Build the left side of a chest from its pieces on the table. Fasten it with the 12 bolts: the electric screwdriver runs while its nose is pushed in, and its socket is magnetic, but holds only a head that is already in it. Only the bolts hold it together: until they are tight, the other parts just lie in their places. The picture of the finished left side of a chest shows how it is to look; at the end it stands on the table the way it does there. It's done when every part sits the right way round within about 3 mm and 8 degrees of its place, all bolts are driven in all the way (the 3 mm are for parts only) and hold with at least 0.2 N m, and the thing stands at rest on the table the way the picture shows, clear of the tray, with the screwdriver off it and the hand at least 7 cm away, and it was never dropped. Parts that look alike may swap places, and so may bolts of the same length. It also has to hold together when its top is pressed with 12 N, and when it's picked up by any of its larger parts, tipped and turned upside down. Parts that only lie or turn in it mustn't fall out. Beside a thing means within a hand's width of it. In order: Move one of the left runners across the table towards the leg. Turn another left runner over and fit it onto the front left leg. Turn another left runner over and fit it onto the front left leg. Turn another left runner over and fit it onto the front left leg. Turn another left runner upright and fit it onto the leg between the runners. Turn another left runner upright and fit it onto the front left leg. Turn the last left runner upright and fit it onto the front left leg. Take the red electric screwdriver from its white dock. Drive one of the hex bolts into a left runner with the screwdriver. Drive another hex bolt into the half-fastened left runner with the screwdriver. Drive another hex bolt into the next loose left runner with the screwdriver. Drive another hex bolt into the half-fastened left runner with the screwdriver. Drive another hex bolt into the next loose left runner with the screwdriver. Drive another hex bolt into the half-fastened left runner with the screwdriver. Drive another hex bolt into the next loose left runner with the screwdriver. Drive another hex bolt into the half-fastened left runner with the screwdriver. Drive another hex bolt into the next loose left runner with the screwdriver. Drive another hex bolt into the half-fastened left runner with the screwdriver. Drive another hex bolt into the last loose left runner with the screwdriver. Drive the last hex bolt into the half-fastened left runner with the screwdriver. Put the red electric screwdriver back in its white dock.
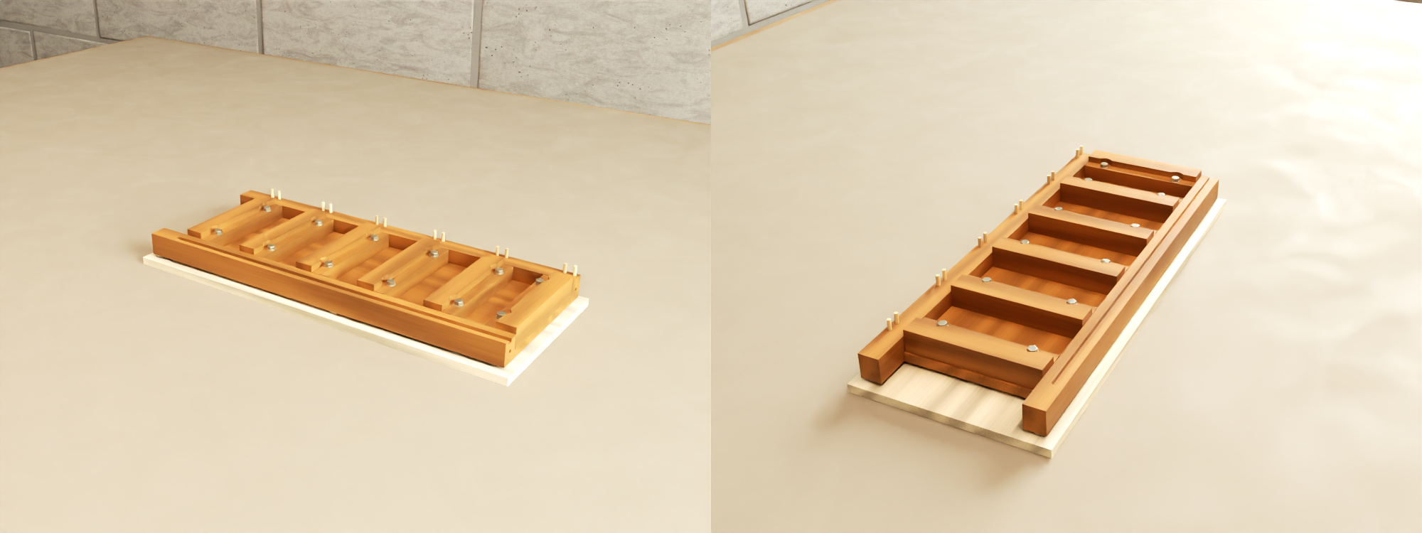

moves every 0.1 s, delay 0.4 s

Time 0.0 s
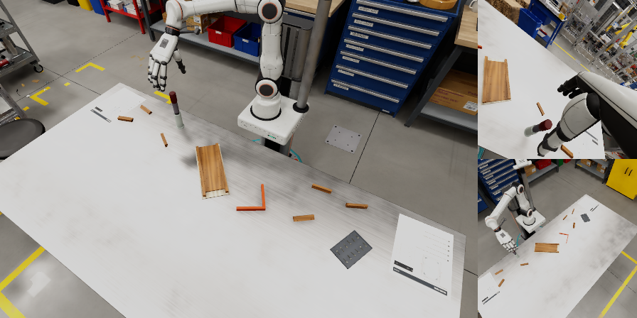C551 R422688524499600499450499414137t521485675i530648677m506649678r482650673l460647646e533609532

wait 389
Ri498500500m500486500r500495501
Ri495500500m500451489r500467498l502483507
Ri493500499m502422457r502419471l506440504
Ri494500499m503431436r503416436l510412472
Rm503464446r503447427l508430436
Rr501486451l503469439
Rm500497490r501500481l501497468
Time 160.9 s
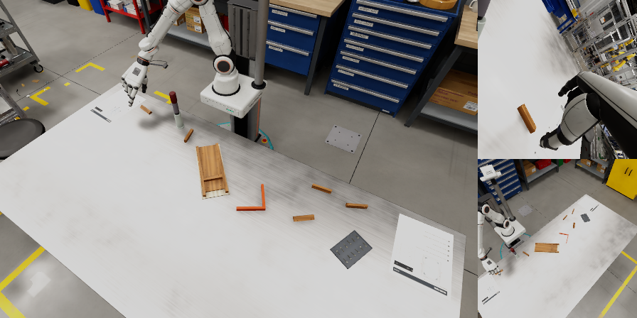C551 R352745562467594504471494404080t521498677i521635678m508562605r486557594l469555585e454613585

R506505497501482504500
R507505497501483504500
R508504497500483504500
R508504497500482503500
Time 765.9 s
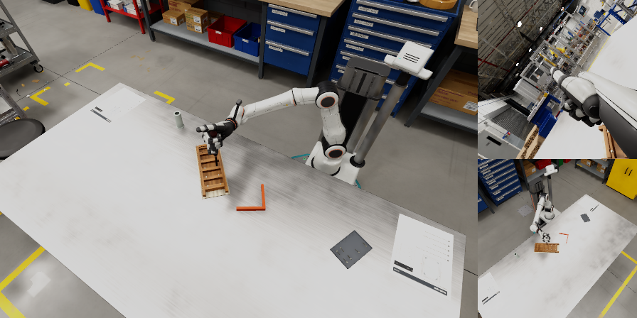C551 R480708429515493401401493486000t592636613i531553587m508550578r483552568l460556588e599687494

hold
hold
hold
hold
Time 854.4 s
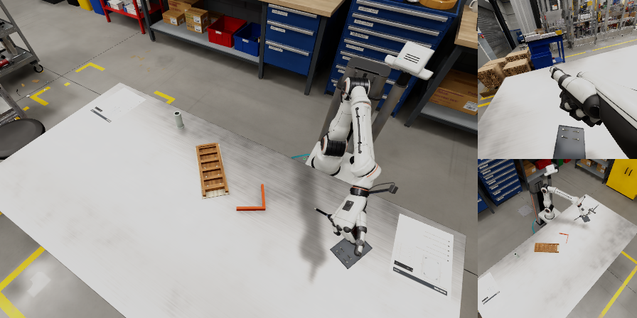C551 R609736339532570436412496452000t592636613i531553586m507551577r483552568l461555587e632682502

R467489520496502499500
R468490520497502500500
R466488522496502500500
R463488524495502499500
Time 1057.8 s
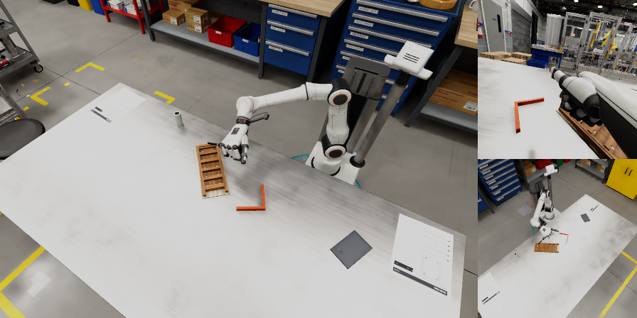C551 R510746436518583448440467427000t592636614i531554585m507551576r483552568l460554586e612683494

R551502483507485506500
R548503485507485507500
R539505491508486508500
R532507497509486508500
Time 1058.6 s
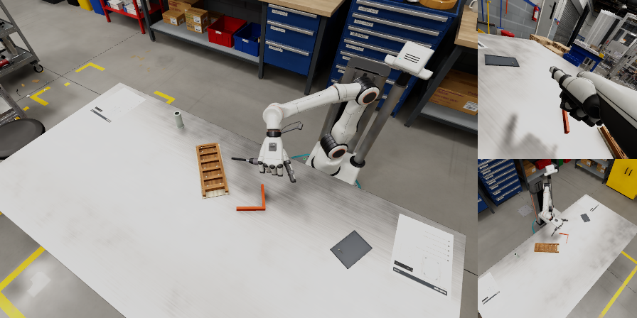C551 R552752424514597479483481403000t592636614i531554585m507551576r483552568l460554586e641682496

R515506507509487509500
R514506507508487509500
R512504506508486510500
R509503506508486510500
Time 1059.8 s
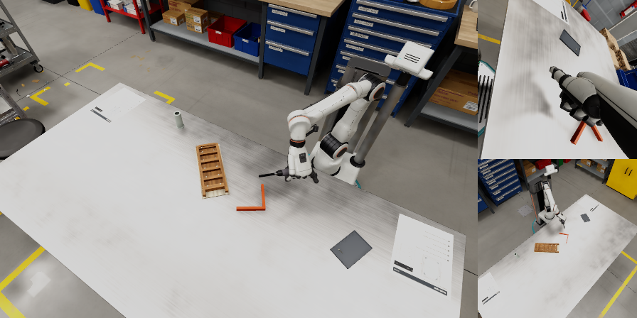C551 R565759433474596512540523411000t592636614i531554585m507551576r483552568l460554586e651685506

R500499500498500500500
hold
hold
hold
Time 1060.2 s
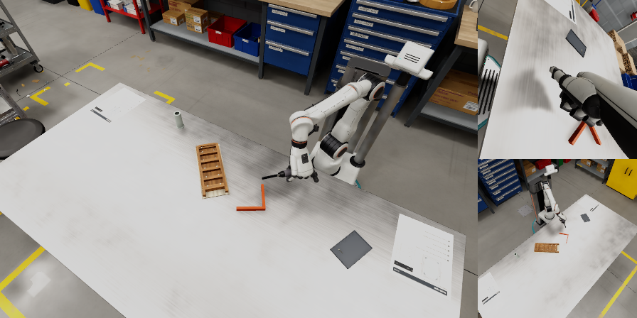C551 R565759433471595514543526414000t592636614i531554585m507551576r483552568l460554586e650685507

R500498501501497502500
R500497501503491507500
R499496501505487510500
R498494500507486511500
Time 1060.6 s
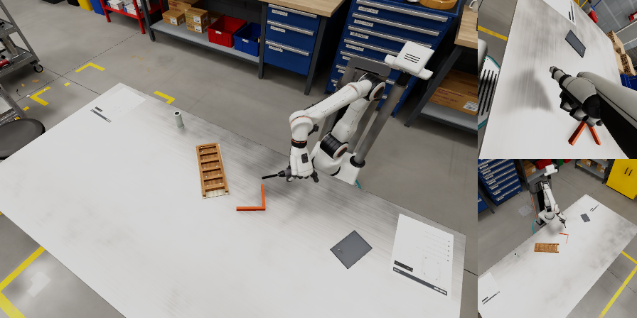C551 R565759433471595513543525413000t592636614i531554585m507551576r483552568l460554586e651685507

R497493499507486510500
R496492498506486510500
R495491497506486510500
R494490495506486510500
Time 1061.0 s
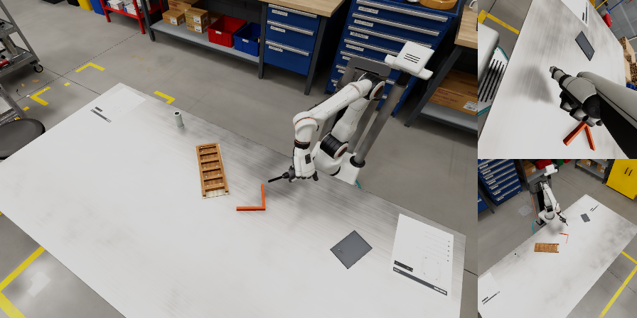C551 R564758433459590514552535422000t592636614i531554585m507551576r483552568l460554586e651685508

R494491493506487509500
R495492491506487509500
R498493487506486509500
R503495481506485507500
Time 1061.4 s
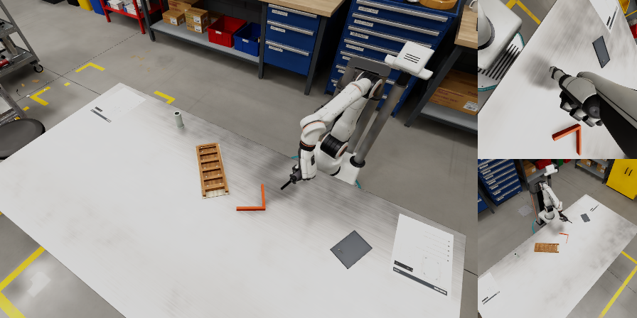C551 R560754432443581512560552440000t592636614i531554585m507551576r483552568l460554586e649685511

R508496474505484506500
R512497468504483505500
R514497465504483505500
R514497465504483505500
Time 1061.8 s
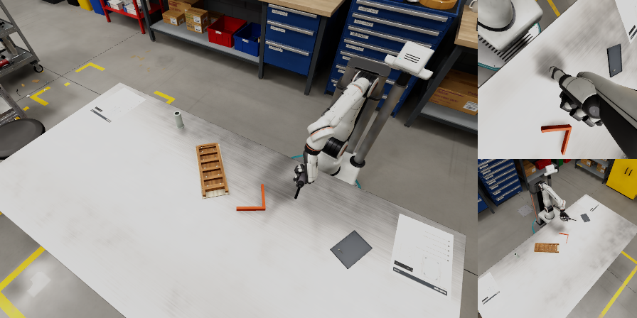C551 R558750427430571507563566459000t592636614i531554585m507551576r483552568l460554586e645685512

R515497464504483505500
R517500461504483505500
R513502464505484506500
R505503472506486507500
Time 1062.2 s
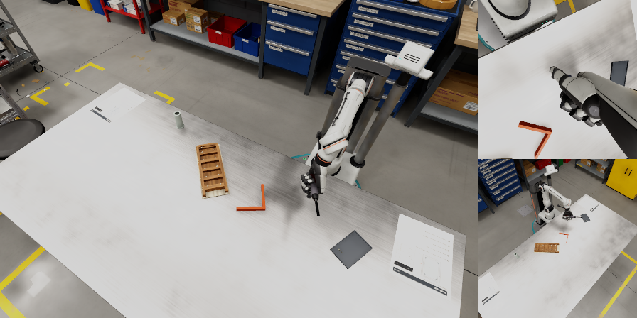C551 R562749411424564494564575482000t592636614i531554585m507551576r483552568l460554586e639683508

R496502481507487509500
R489500489507488510500
R485498492507488510500
R484496492507488511500
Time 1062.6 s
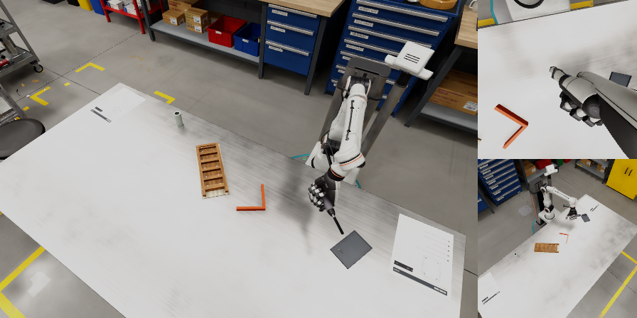C551 R567749394420558481558581505000t592636614i531554585m507551576r483552568l460554586e633682500

R485496492508489511500
R486497492509490511500
R486498491510490510500
R487500489510490510500
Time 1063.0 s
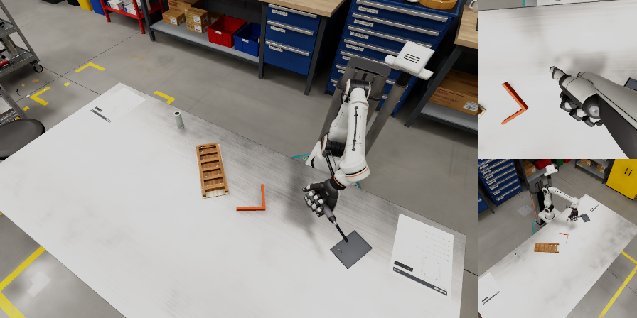C551 R562748388416547472541588525000t592636614i531554585m507551576r483552568l460554586e630681493

R490502489509490509500
R493505492509492507500
R496507495507494505500
R498509497505497502500
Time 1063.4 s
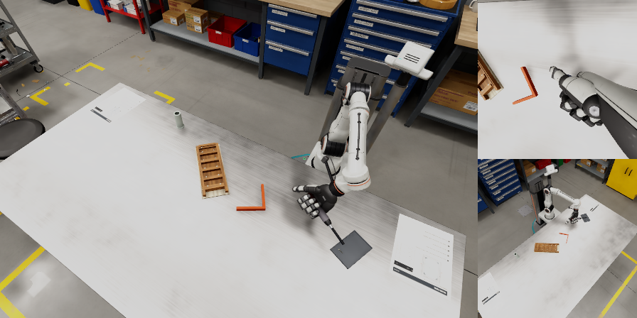C551 R555747383414537465520588544000t592636614i531554585m507551576r483552568l460554586e629681488

R500509499504499500500
R501507500503499499500
R501504501
R500501502500500498500
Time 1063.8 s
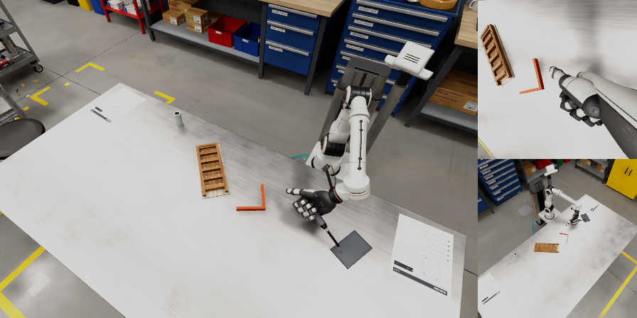C551 R553749378415533459505583556000t592636614i531554585m507551576r483552568l460554586e628682483

hold
R500498501500500498500
hold
hold
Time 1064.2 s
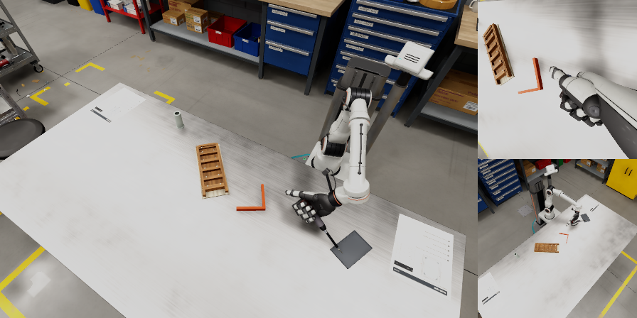C551 R553753378415534460504580559000t592636614i531554585m507551576r483552568l460554586e628682480

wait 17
R500499501
R501500500
R502501499
R502500499
R502500499
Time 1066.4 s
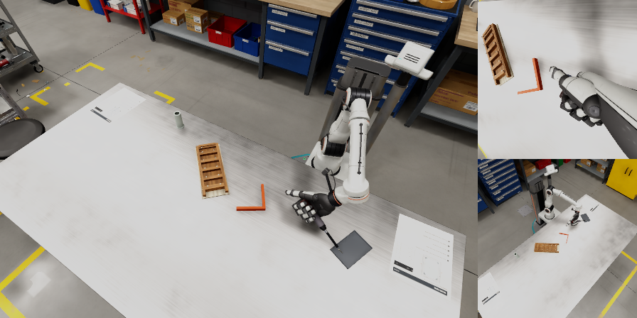C551 R553753378415535460504580560000t592636614i531554585m507551576r483552568l460554586e628682480

R502500499
R502500498
hold
R501499500
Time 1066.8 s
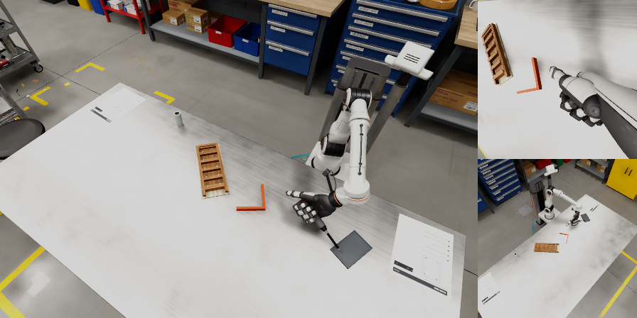C551 R554753378415535460504580560000t592636614i531554585m507551576r483552568l460554586e628682480

R501499500
R501500500
R501500500
R501499500
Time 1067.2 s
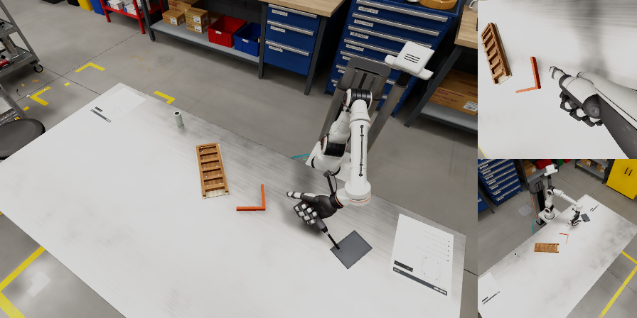C551 R554754377415535460504580560000t592636614i531554585m507551576r483552568l460554586e628683479

R501499499
R502499499
R502499498
R503499497
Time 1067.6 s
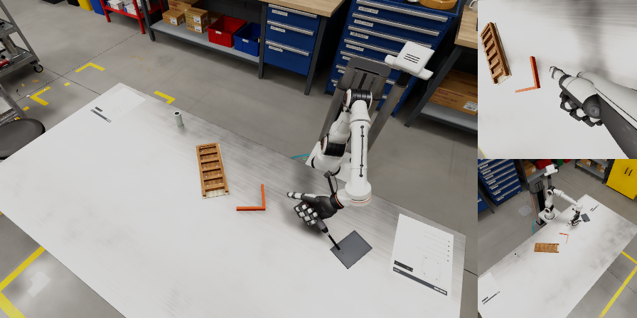C551 R555754376415535460504580560000t592636614i531554585m507551576r483552568l460554586e628683478

R504499496
R505499496
R505499495
R506499495
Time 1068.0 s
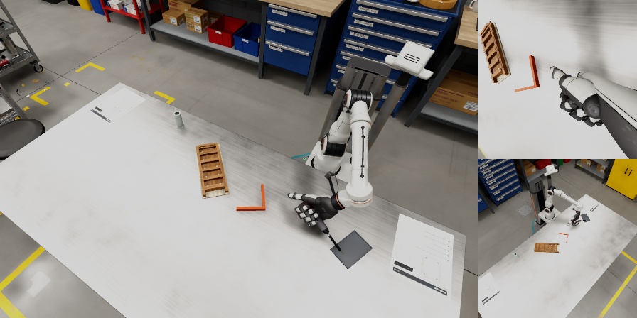C551 R556754375415535460504580560000t592636614i531554585m507551576r483552568l460554586e628683477

R506499495
R505499494
R505498494
R506498494
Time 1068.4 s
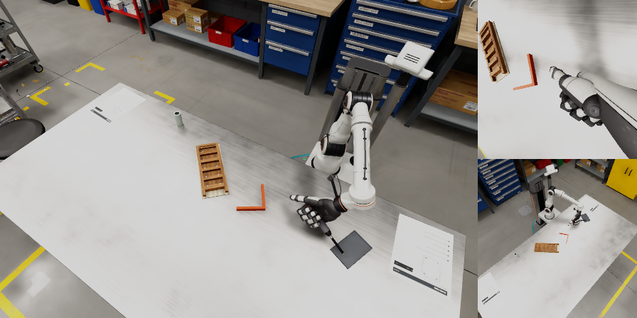C551 R558754372415535460505580560000t592636614i531554585m507551576r483552568l460554586e628683475

R505498495
R504499496
R503499496
R503499496
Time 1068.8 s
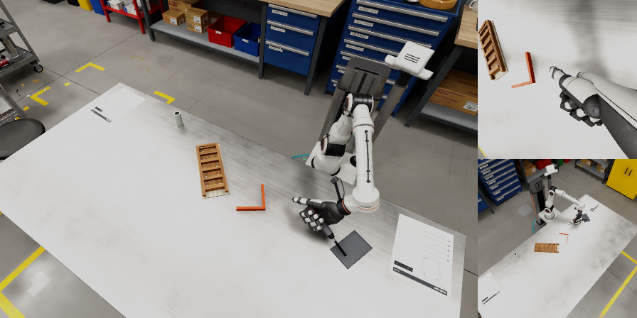C551 R560754370415535460505580560000t592636614i531554585m507551576r483552568l460554586e628684473

R502499498
R501499500
R501499500
hold
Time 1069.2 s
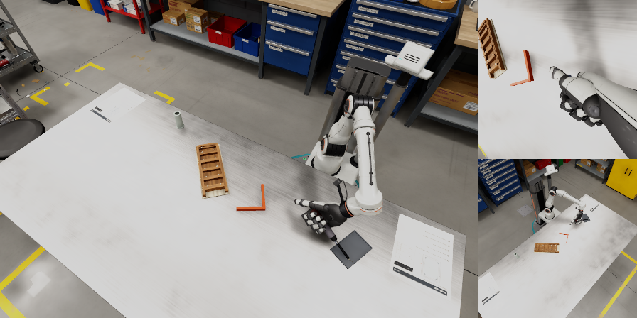C551 R562754367415535460505580560000t592636614i531554585m507551576r483552568l460554586e628684471

hold
hold
R500498501
R500497501
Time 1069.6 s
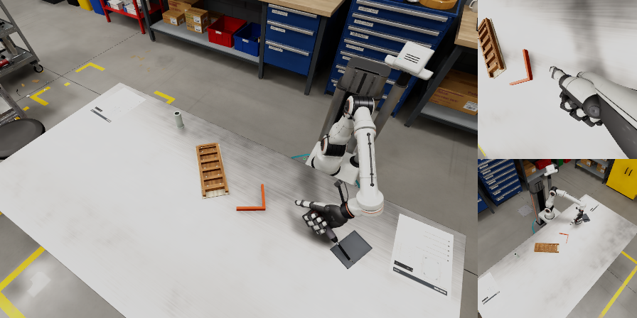C551 R563754366415535460505580560000t592636614i531554585m507551576r483552568l460554586e628684470

R500496501
hold
R500497501
hold
hold
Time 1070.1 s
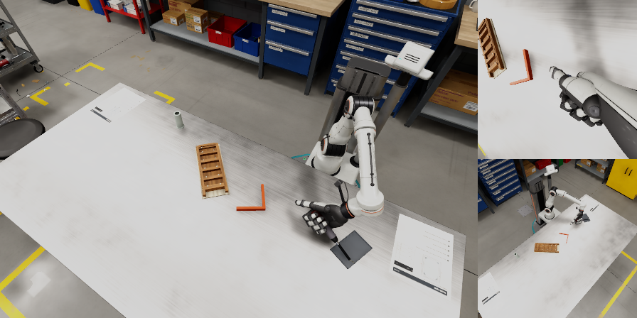C551 R563754366415535460504580560000t592636614i531554585m507551576r483552568l460554586e628684470

R499498503
R498498504
R497497505
R497497505
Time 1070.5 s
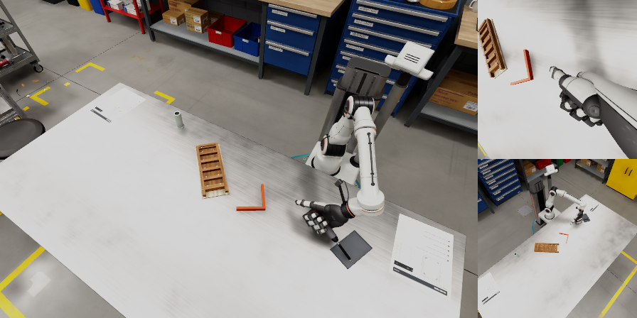C551 R563753366415535460504580560000t592636614i531554585m507551576r483552568l460554586e628684470

R497498504
hold
hold
hold
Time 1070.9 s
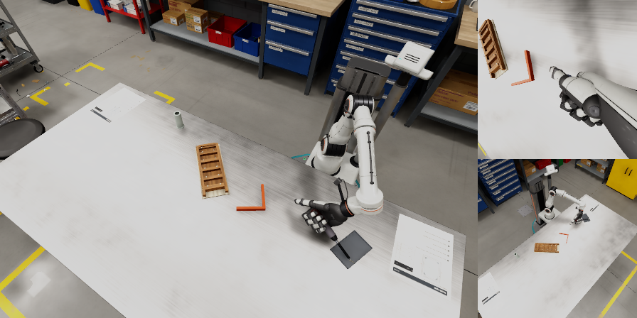C551 R562753367415535460504580560000t592636614i531554585m507551576r483552568l460554586e628684471

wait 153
R500493503499501498500
R500485506496501498500
R502482510493503496500
R505485516491507493500
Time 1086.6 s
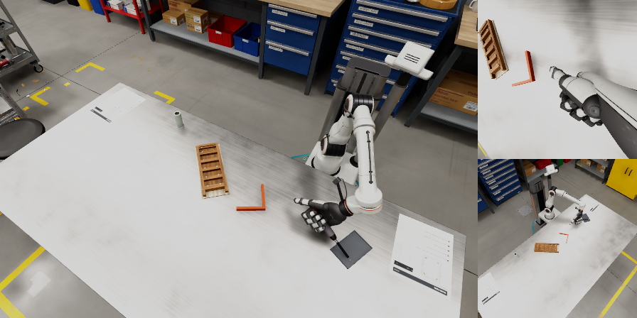C551 R561753368415535460504580560000t592636614i531554585m507551576r483552568l460554586e628684472

R508490519490509490500
R510495519490510488500
R511498518491511487500
R512499517491511487500
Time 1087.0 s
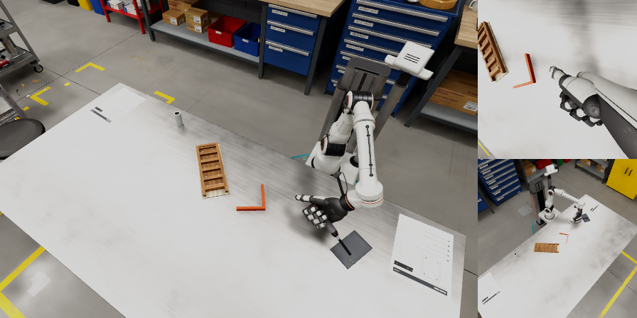C551 R562747371415534460509584553000t592636614i531554585m507551576r483552568l460554586e629683476

R514500515491511487500
R517502513492511486500
R520503512492511486500
R522502511492510486500
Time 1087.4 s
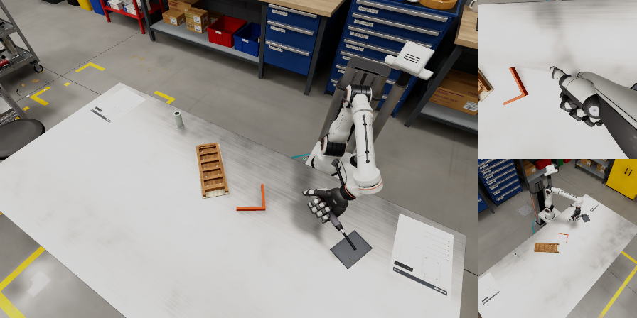C551 R567746380415542468530588537000t592636614i531554585m507551576r483552568l460554586e629682484

R524502509493510485500
R525502508493511485500
R526503506494510485500
R527503505495510484500
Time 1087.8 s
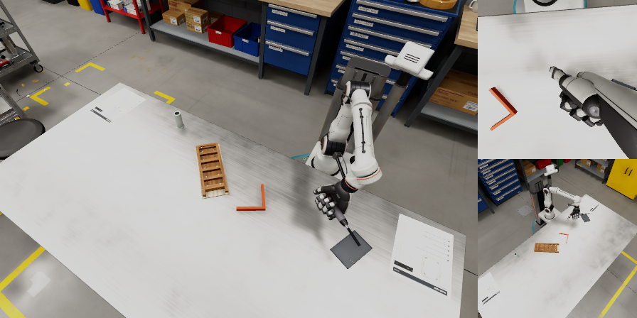C551 R575748386419553476550584519000t592636614i531554585m507551576r483552568l460554586e630681491

R528504504496510484500
R529506503496510484500
R531507503497510483500
R532507502498510483500
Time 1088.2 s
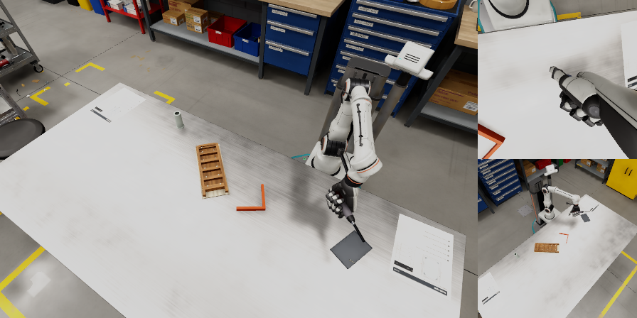C551 R587751389428567483568573501000t592636614i531554585m507551576r483552568l460554586e631681496

R532507501499510483500
R532506501500510484500
R532504500500510484500
R532503500500510483500
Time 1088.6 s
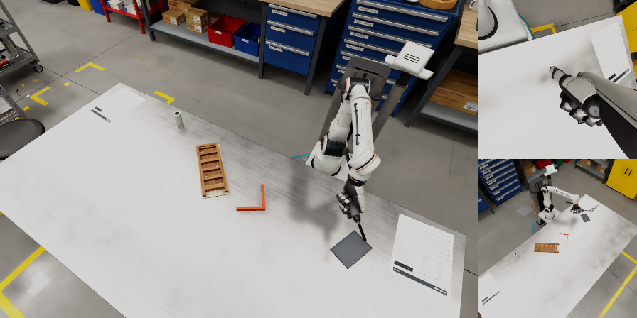C551 R601755391443581490582556486000t592636614i531554585m507551576r483552568l460554586e631681497

R531502498500510483500
R530500496501510484500
R530497495501510484500
R529494495501510484500
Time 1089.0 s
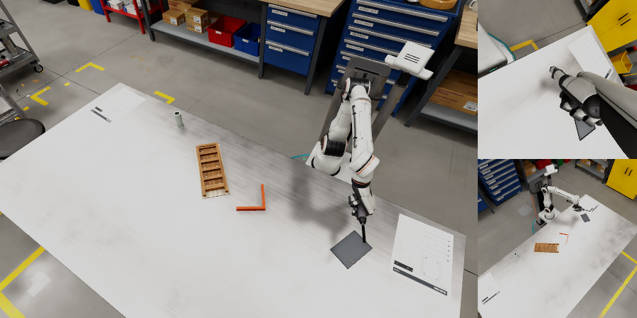C551 R617759391461592498589537473000t592636614i531554585m507551576r483552568l460554586e631681497

R528492494501510483500
R526491493502510484500
R525489492502510484500
R524487492502510484500
